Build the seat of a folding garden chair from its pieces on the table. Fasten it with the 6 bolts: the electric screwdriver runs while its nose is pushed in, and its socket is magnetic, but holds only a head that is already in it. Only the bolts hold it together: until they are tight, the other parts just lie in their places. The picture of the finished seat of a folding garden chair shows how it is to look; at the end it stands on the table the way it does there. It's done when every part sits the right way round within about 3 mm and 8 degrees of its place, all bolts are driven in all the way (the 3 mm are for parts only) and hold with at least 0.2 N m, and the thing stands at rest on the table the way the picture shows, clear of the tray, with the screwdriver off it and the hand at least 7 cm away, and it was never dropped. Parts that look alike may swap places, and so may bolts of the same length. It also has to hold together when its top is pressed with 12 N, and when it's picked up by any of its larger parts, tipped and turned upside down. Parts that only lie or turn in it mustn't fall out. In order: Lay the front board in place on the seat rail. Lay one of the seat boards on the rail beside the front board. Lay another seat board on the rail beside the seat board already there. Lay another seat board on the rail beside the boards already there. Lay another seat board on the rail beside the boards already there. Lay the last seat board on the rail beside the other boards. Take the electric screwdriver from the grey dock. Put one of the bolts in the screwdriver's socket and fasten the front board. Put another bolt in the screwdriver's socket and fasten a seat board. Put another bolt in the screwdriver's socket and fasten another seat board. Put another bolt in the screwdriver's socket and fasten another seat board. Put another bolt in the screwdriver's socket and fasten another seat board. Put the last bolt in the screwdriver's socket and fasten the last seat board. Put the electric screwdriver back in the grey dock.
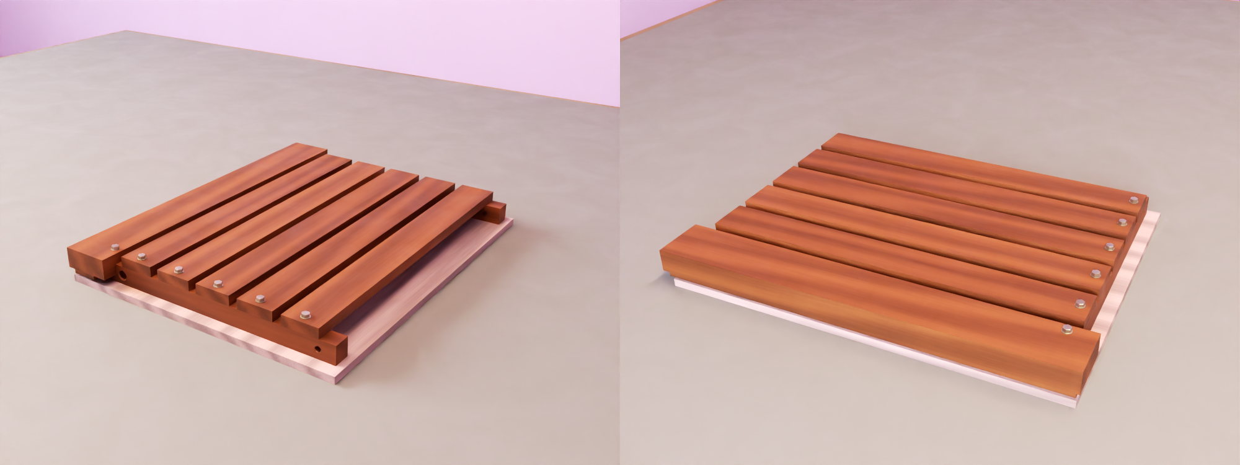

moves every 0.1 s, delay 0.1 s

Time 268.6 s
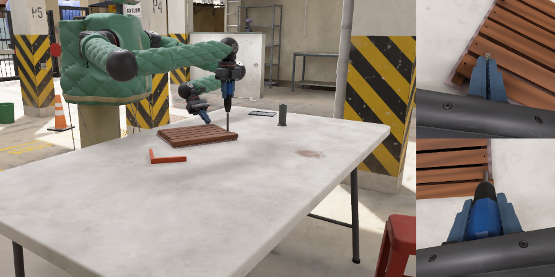C515 R522568679500600499582500557031e421525605 L500603710552562441425500434002e541553844

L500500501
L500501502
L500502502
R499502501 L500503501
R499498501 L500503501
R499493501 L500502502
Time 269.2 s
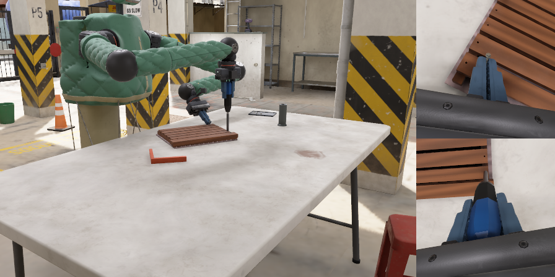C515 R522568679500600499582500557031e421525605 L500605710552562441425500434002e540554845

R499487503
R500480506
R502472514
R505470524 L500499502
R508468535 L503494502499499498500
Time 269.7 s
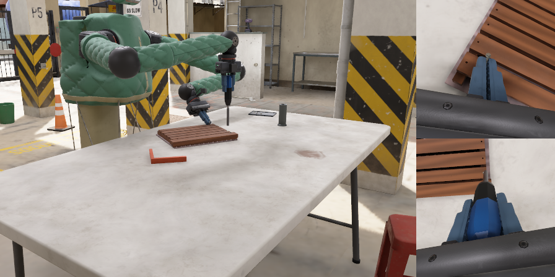C515 R522559682500600499582500557031e423522605 L500605710552562441425500434002e540554845

R510468541 L508487503497498496500
R510471543 L517481504493496492500
R510472544e536486524 L528477506489494488500
R510476540 L537478507486493485500
R509479536e527476520 L542481508483492482500
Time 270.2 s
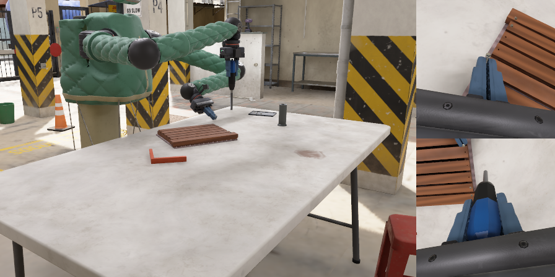C515 R528545703500600499582501557031e439515615 L510597712563547439430502429002e540553849

R506488526e518476514 L539486508484493483500
R504491515 L536485507486494485500
R501495506 L527485503490495489500
L518488499494497493500
L510489497
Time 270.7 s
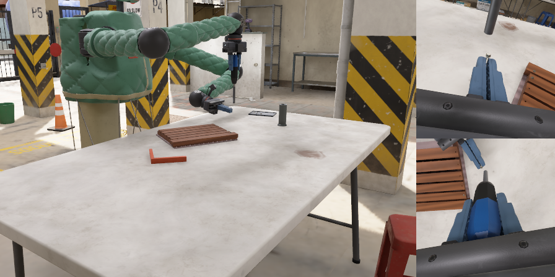C515 R531541713500600499582501557031e447506621 L528590715578515439438500421002e537555859

L504493498
L500496499
hold
hold
L499499500
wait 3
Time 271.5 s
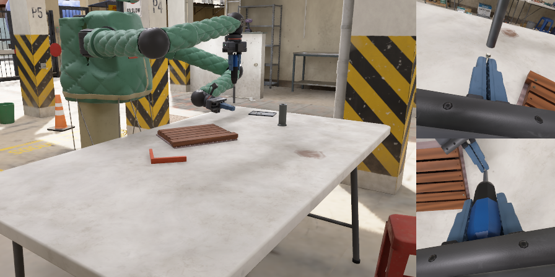C515 R531540713500600499582500557031e447506621 L530588714578513439439500421002e537554859

hold
L499497500
L500493500
L501490500
L500490500
L500493500
hold
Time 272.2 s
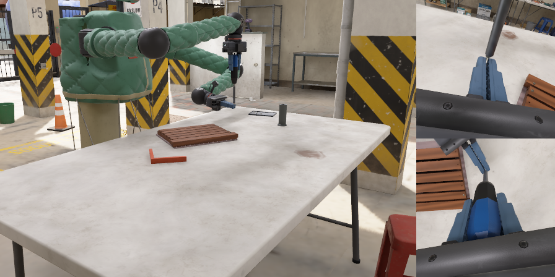C515 R531540713500600499582500557031e447506621 L531585714578514439439500421002e538553859

L500498500500500499500
R498499500 L499498500
L498498500
L497498500
L498498499
